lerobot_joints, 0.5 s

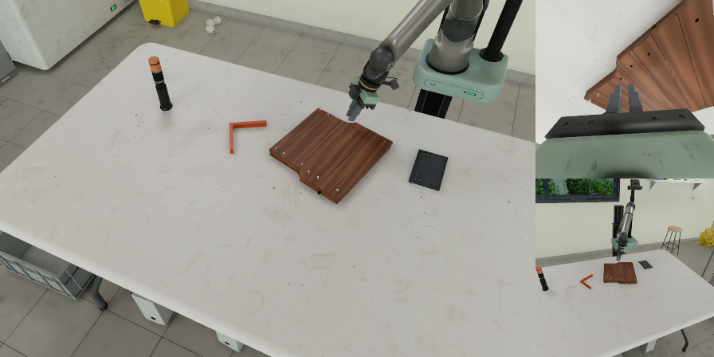R joints -2 29 -29 108 9 30 22, 537 -235 840, 19 -26 -95, 78 63 -1, 12. Torso joints 400. Base. Camera 1635 2 1849, -56 -29 -77, -42 91 -3
{"j1.pos": -2.0, "j2.pos": 29.1, "j3.pos": -29.5, "j4.pos": 107.8, "j5.pos": 8.5, "j6.pos": 30.3, "j7.pos": 22.3, "grip.pos": 11, "t1.pos": 400.5, "forward.pos": 0.0, "left.pos": 0.0, "turn_left.pos": 0.0}

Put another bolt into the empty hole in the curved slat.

{"j1.pos": 5.0, "j2.pos": 28.7, "j3.pos": -18.4, "j4.pos": 102.7, "j5.pos": 9.9, "j6.pos": 41.2, "j7.pos": 4.0, "grip.pos": 11, "t1.pos": 400.5, "forward.pos": 0.0, "left.pos": 0.0, "turn_left.pos": 0.0}
